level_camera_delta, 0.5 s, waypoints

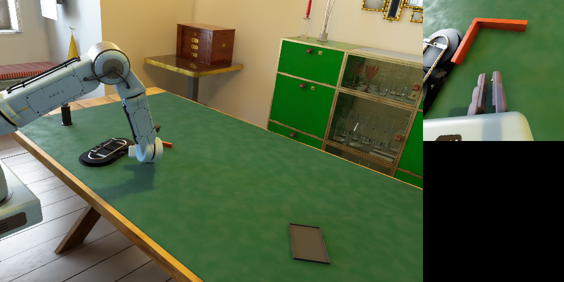R -189 610 1169, -10 52 85, 99 0 12, 11. Base. Camera 640, 3 42 91, 100 -8 0

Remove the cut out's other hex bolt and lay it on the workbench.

R500471500 B500500500
